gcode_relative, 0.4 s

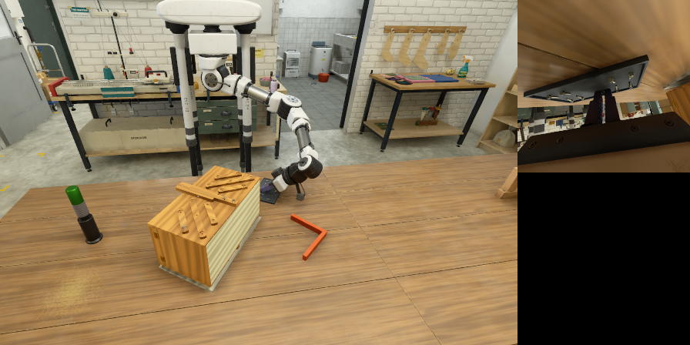R 656 160 778, -45 -59 -66, 79 -61 0, 6. Base. Camera 1471 -6 1380, -83 14 -54, 16 99 2

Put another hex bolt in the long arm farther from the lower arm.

G91 G1 X5.3 Y-1.3 Z30.0 A0.0 B0.0 C0.0 S0.2
